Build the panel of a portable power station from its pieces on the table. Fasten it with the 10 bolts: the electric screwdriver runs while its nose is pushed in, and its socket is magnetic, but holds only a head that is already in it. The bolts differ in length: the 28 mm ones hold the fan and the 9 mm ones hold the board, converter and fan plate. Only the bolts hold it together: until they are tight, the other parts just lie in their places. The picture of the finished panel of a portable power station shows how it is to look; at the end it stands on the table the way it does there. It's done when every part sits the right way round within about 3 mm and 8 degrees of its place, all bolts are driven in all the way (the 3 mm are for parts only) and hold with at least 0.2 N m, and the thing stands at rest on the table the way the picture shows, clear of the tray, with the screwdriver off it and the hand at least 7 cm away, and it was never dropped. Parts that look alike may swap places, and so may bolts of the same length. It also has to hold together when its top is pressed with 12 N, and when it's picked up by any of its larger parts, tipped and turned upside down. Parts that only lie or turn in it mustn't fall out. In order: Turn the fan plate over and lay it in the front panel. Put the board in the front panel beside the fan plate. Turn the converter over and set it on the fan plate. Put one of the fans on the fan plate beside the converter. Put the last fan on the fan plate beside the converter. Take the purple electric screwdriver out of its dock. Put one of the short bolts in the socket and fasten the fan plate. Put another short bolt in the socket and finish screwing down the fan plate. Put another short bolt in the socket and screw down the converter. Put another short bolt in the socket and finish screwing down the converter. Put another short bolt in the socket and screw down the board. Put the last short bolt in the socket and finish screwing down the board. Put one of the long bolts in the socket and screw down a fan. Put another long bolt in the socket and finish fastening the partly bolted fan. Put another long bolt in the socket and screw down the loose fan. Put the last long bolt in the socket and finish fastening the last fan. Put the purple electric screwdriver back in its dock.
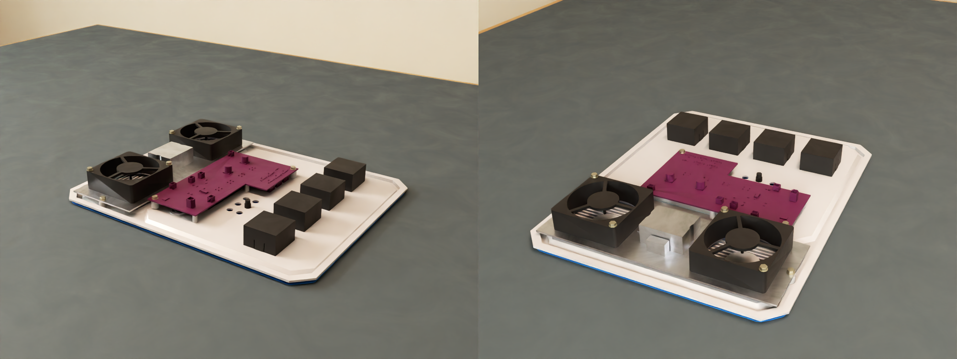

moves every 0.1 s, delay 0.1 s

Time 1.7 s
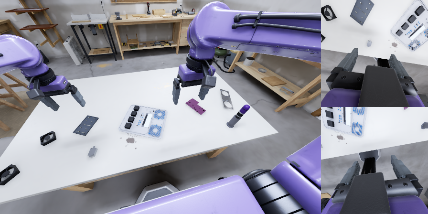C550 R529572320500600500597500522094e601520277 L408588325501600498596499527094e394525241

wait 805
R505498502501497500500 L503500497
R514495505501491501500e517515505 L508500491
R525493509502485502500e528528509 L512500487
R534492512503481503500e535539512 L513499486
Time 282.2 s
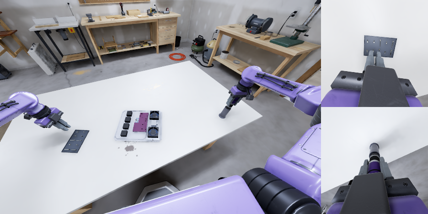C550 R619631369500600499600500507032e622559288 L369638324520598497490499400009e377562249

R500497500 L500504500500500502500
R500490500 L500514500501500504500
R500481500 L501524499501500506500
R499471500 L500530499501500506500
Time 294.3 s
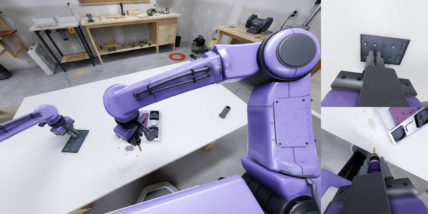C550 R480602294500600500545500589032e560527303 L369658324505600499493499400009e378566252

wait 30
L500500500
L500504500
L501509500
L501513499
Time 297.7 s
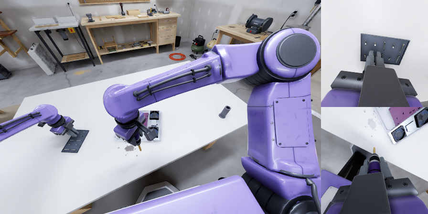C550 R480602294500600500545500589032e560527303 L369658324505600499494499400009e378566252

L501514500
L500511500500501501500
L501509500
hold
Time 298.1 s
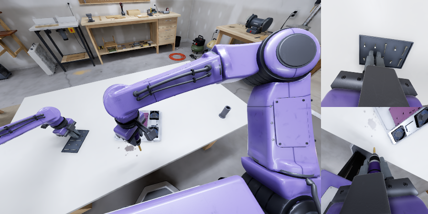C550 R480602294500600500545500589032e560527303 L369662324504600499494499400009e379568253

hold
hold
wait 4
L500500500500500499497
hold
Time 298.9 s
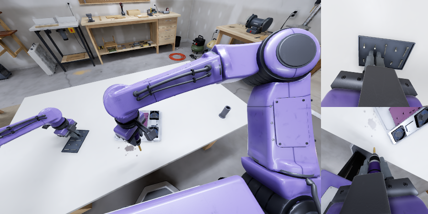C550 R480602294500600500545500589032e560527303 L369663324504600499493499400009e379568254

hold
L500501500500500500497
hold
hold
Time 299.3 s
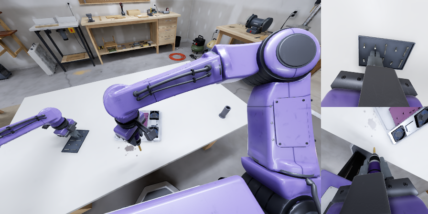C550 R480602294500600500545500589032e560527303 L369663324505600499493499400002e379568254

L500500499500500500507
hold
hold
hold
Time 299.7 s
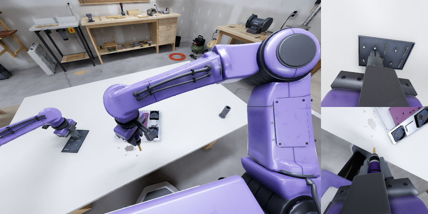C550 R480602294500600500545500589032e560527303 L369663324504600499493499400002e379568254

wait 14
L500499500
R501498500 L501490500e498498496
R501497499 L503480499498498500500
R501497499 L509476496494494501500
L517479491489490502500
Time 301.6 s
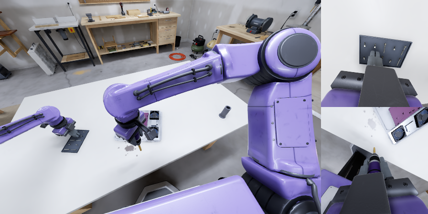C550 R481601294500600500545500589032e561527303 L370659324504600498495498400002e379567253

L523487489485487502500
L526493488483485502500
L526497488483484501500
L527498487483484501500
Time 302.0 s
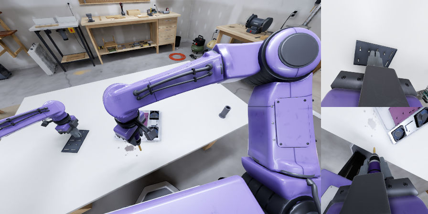C550 R480601294500600500545500589032e561527303 L377654320504598482511481402002e381562256

L527497487483485501500
L527497487483485502500
L526497488483485502500
L526497488483485502500e514504518
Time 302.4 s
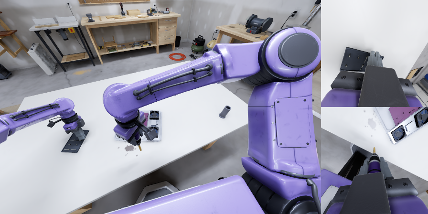C550 R480601294500600500545500589032e561527303 L387653316507593463529463412002e387561264

L527497488483485501500
L527497488483485501500
L528497488484485502500
L528496489484485502500
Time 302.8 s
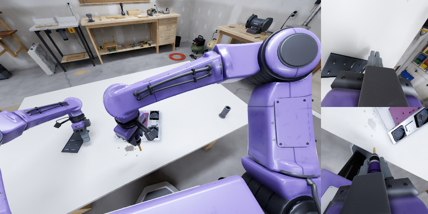C550 R480601294500600500545500589032e561527303 L397652312514583447545447428002e392562270

L528496489484485502500
L528496489483484501500
L528496489483484501500
L528496490483484501500
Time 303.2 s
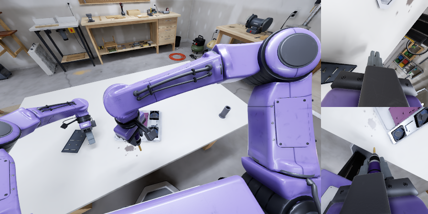C550 R480601294500600500545500589032e561527303 L407651309524572435558436450002e396564275

L528496490484485502500
L528496490484485502500
L528495491484485502500
L528496490483485501500
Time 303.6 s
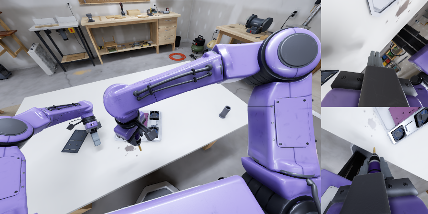C550 R480601294500600500545500589032e561527303 L417649306535559427567430476002e400566278

L528496491483485501500
L528496491483484501500
L528495492484484502500
L528495491484484502500
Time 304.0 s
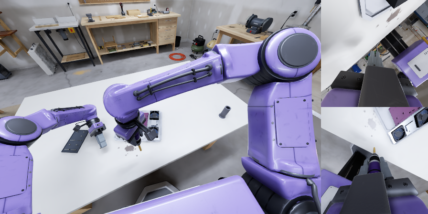C550 R480601294500600500545500589032e561527303 L428648303549544425570429504002e403569280

L528495492484485501500
L528495492484485501500
L528495493484484501500
L528495493484484502500
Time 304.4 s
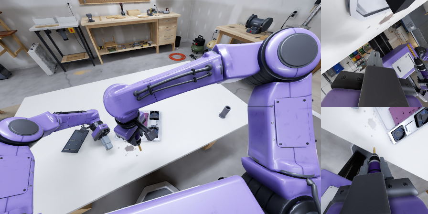C550 R480601294500600500545500589032e561527303 L438646301562531428568433530002e403570280

L528495493483484502500
L527496493483485502500
L527496493484485501500
L527496494484485501500
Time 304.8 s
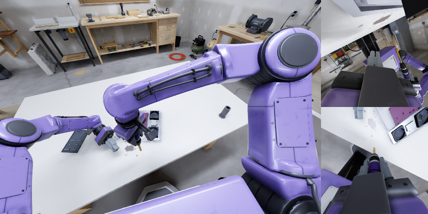C550 R480601294500600500545500589032e561527303 L447645299574518436561444556002e401570280

L527496494484484502500
L527496494484484502500
L527497494484484502500
L528497495484485502500
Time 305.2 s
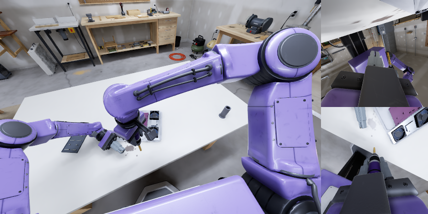C550 R480601294500600500545500589032e561527303 L457644298585508449550458576002e399570278

L528498495484485502500
L528498496484484502500
L527498496484484502500
L528498496484484502500
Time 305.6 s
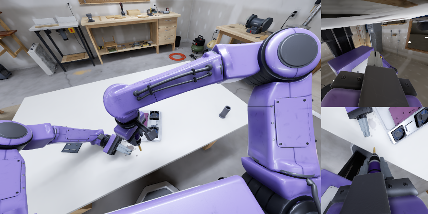C550 R480601294500600500545500589032e561527303 L467643296594501465534476591002e398569277

L529498497484485502500
L531498498484485501500
L528498500486487501500
L524499500489489501500
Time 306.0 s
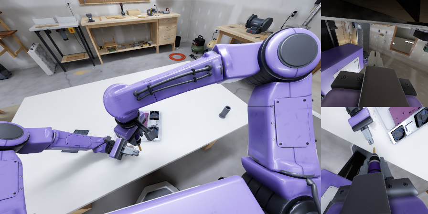C550 R480601294500600500545500589032e561527303 L477643296598497483517496598002e397568276

L514500500493493501500
L507500499
hold
hold
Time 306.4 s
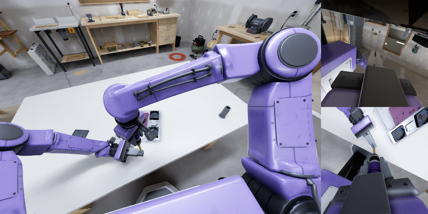C550 R480601294500600500545500589032e561527303 L482643296600497491509504600002e396569276

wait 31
L499498500500500500509
L495494502
L491490503500500500509
L493489502500500500509
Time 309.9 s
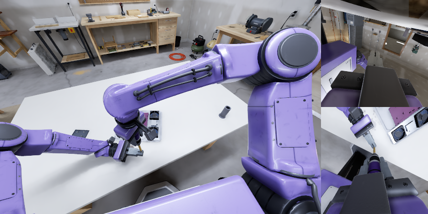C550 R480601294500600500545500589032e561527303 L481642296600497491509504600003e396568275

L496490500500500500509
L499490500500500500509
L500490500
L500490500500500500509
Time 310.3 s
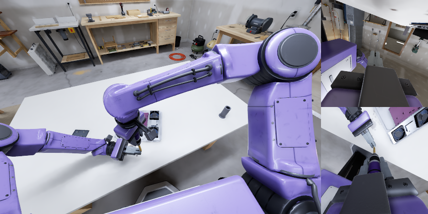C550 R480601294500600500545500589032e561527303 L479638296600498491509504600003e394565273

L501492500500500499509
L501494500501500499509
L501497500
R500502500500499500500 L500501500
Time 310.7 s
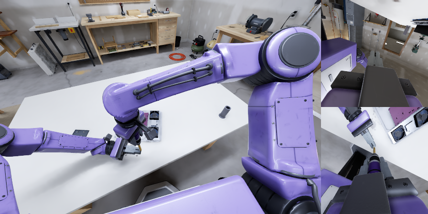C550 R480600294500600500545500589032e561527303 L479636297600498491509503600003e394563273

L501505499
L503507499
L504507499
L503505499
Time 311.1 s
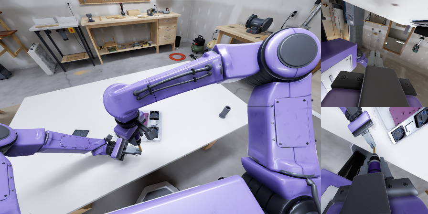C550 R480601294500600500544500590032e561527303 L480638296600497491509503600003e394564273

hold
hold
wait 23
L501499500
L501497500
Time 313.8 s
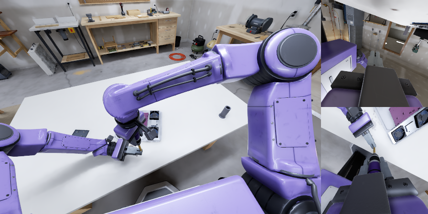C550 R480601294500600500544500590032e561527303 L480639296600497491509503600003e395565274

L501496500
L500495500
L500494500
L500493500
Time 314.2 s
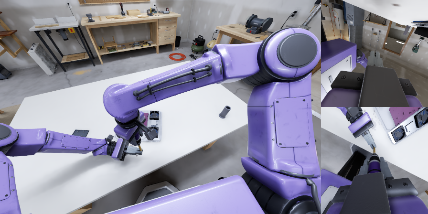C550 R480601294500600500544500590032e561527303 L481638296600497491509503600003e394565273

L500493500
L500493500
hold
hold
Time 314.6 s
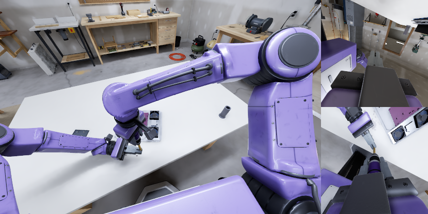C550 R480600294500600500544500590032e561527303 L480636296600498491509503600003e394563273

hold
L501501500
L501503500500500499509
L501504499
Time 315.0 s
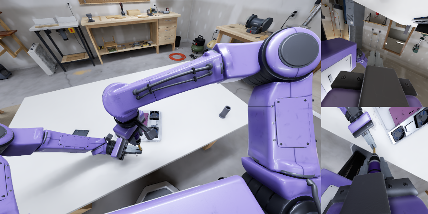C550 R480600294500600500544500590032e561527303 L481636296600498491509503600003e394563273

hold
L500500500
hold
L500499500
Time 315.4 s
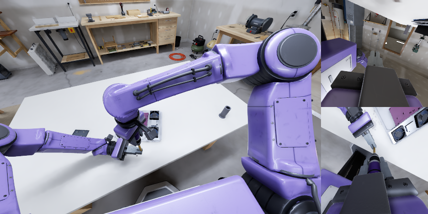C550 R480601294500600500544500590032e561527303 L481637296600497491509503600003e394564273

hold
hold
hold
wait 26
L500500500500500500514
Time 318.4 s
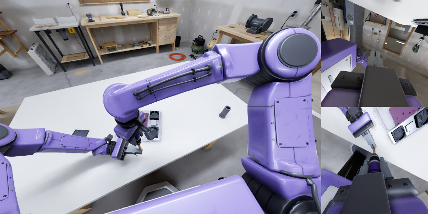C550 R480601294500600500544500590032e561527303 L481637296600497491509503600003e394564273

L500500500500500500507
hold
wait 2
L499502500
L496503500
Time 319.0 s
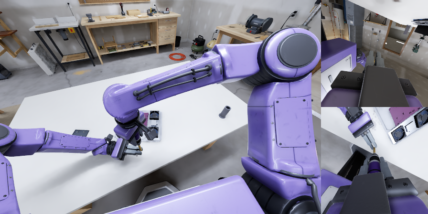C550 R480601294500600500544500590032e561527303 L481637296600497491509503600009e394564273

L491504501
R500499501 L486503501
R501500507 L479502502500500501500
R503502516 L473501502500500502500e495493493
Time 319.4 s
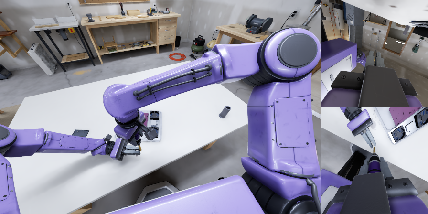C550 R480601294500600500544500590032e560527303 L478638297600497491509503600009e393565272

R506505530 L466503505501500508500
R508507543e509516512 L460505506501500514500
R509508553 L458506507502500519500
R509509557 L457507507502501521500
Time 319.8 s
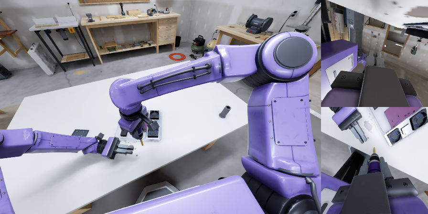C550 R482602303500600500544500590032e563530306 L467639298599505491508503600009e392559269

R509510559e506519514 L457507506502501522500
R509510559 L456507506502500522500
R508510559 L457507507502500523500
R508511559e498521511 L456507507502500523500
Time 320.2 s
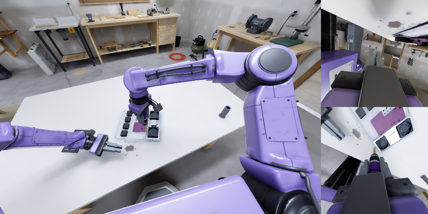C550 R485607324500600500544500590032e565537311 L451642300595531492508503600009e393548266

R508510559 L456506508502501523500
R509511560 L455506508502500522500
R510510560e490522510 L455506508502500522500
R510510560 L454506507502500522500
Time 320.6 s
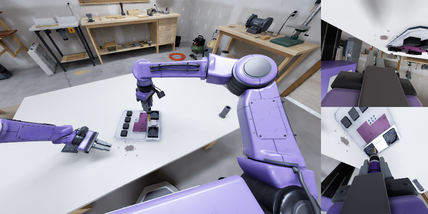C550 R487610345500600500544500590032e563544314 L435644303583555493507503600009e398539264

R509510558 L454505507502501523500
R509509557 L453505508503501523500e522484506
R508510550 L453505508503500523500
R506511541 L453505508502500523500
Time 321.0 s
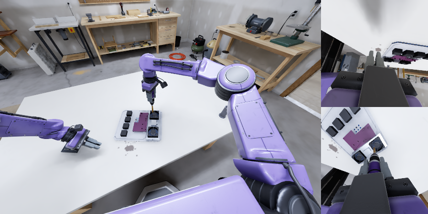C550 R491614366500600499544500590032e557552318 L419645305565576494506502600009e404533265

R503514525 L453504507502500522500
R500514512e492515502 L453504507502500522500
R499510503 L453503507503500523500
L453503506502500523500
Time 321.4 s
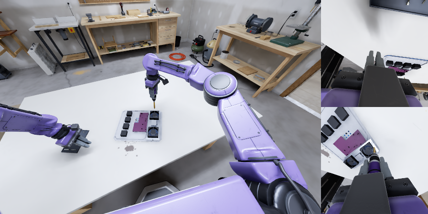C550 R493620377500600500544500590032e551559319 L402647308543590496506501600009e411530267

L453502507502500523500
L453503507502500522500
L453502507502500523500
L452502507502500523500
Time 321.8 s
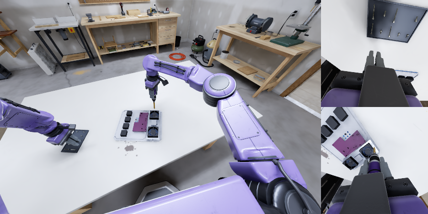C550 R492620377500600500544500590032e551560319 L385648310517599499505500600009e417530271

L452502507503500523500
L453503507503500522500
L460509505502501519500
L469515505501500516500
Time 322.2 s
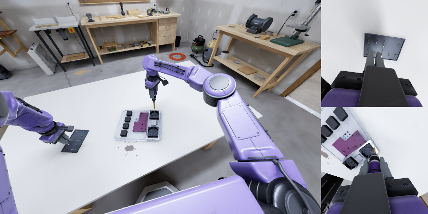C550 R492621377500600500544500590032e551560319 L368649313490599501505499600009e421533276

L481520503501500510500
L492521501
L498515500
hold
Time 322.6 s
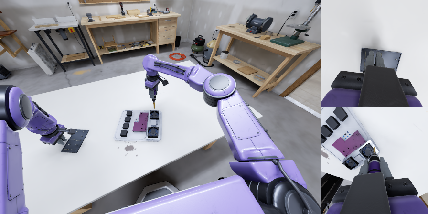C550 R492621377500600500544500590032e551560319 L359654314476597502506499600009e423540280

L501501499
hold
hold
hold
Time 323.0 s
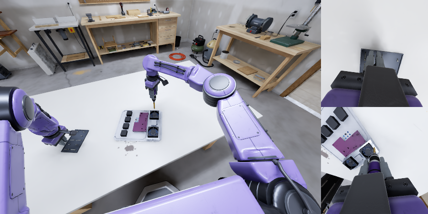C550 R492620377500600500544500590032e551560319 L359656314476597503506499600009e422541281

L500500500
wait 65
R501503499
R502507499
R502510499
